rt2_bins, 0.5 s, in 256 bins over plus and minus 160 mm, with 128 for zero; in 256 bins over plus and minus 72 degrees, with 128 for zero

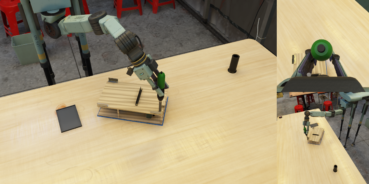R 933 330 973, 32 45 -83, 80 -60 -2, 30. Base. Camera 1669 -11 1713, -69 23 -68, 34 94 -3

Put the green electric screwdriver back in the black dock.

0 128 128 158 128 128 128 252 128 128 128
